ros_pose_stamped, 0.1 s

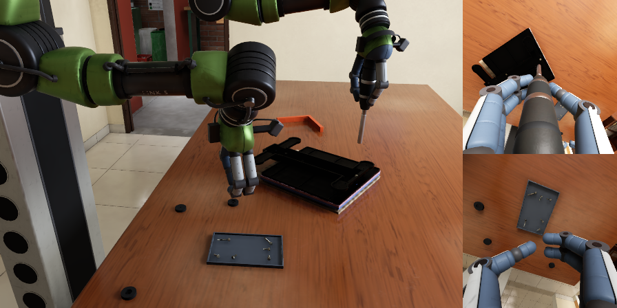R 401 -130 153, 0 0 -100, 50 -86 0, 9, tips 0 -14 130, 12 13 131, -12 13 131. L 650 166 251, -3 -3 -100, 42 -91 1, 20, tips 0 19 145, 12 -19 145, -12 -17 145. Base. Camera 518 -727 511, -18 89 -42, 98 20 -2
right_pose: {position: {x: 0.4007, y: -0.1302, z: 0.1534}, orientation: {x: 0.966, y: 0.260, z: -0.001, w: 0.001}}
right_gripper: {position: 0.0094}
right_thumb: {thumb_x: 0.0000, thumb_y: -0.0139, thumb_z: 0.1297}
right_index: {index_x: 0.0115, index_y: 0.0126, index_z: 0.1307}
right_middle: {middle_x: -0.0115, middle_y: 0.0127, middle_z: 0.1307}
left_pose: {position: {x: 0.6500, y: 0.1662, z: 0.2513}, orientation: {x: 0.977, y: 0.214, z: -0.017, w: 0.010}}
left_gripper: {position: 0.0199}
left_thumb: {thumb_x: 0.0000, thumb_y: 0.0194, thumb_z: 0.1450}
left_index: {index_x: 0.0115, index_y: -0.0187, index_z: 0.1455}
left_middle: {middle_x: -0.0115, middle_y: -0.0165, middle_z: 0.1454}
base: {forward: 0.0000, left: 0.0000, turn_left: 0.000}

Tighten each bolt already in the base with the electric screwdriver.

right_pose: {position: {x: 0.4007, y: -0.1303, z: 0.1429}, orientation: {x: 0.966, y: 0.260, z: -0.001, w: 0.001}}
right_gripper: {position: 0.0095}
right_thumb: {thumb_x: 0.0000, thumb_y: -0.0133, thumb_z: 0.1296}
right_index: {index_x: 0.0115, index_y: 0.0121, index_z: 0.1306}
right_middle: {middle_x: -0.0115, middle_y: 0.0121, middle_z: 0.1306}
left_pose: {position: {x: 0.6501, y: 0.1661, z: 0.2415}, orientation: {x: 0.977, y: 0.214, z: -0.017, w: 0.010}}
left_gripper: {position: 0.0049}
left_thumb: {thumb_x: 0.0000, thumb_y: -0.0126, thumb_z: 0.1280}
left_index: {index_x: 0.0115, index_y: 0.0055, index_z: 0.1354}
left_middle: {middle_x: -0.0115, middle_y: 0.0069, middle_z: 0.1341}
base: {forward: 0.0000, left: 0.0002, turn_left: 0.000}
